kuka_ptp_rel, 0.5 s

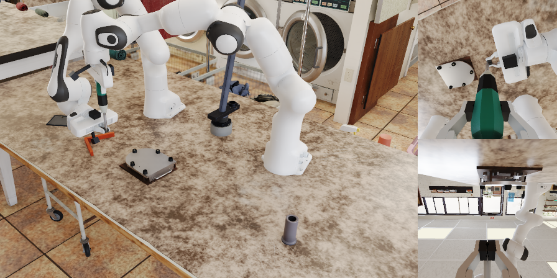R joints -31 27 22 140 74 75 17, 471 -228 121, 0 99 -15, -100 0 0, 2. L joints 36 33 25 79 -14 71 44, 471 -217 306, 0 0 -100, -32 -95 0, 33. Camera 1308 1005 924, -67 -55 -51, -64 77 2

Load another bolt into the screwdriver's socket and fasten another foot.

R: GRIP(4.1)
L: PTP_REL {A1 -0.73, A2 -0.07, A3 0.92, A4 0.53, A5 -0.79, A6 -0.27, A7 -6.17}
L: GRIP(0.0)
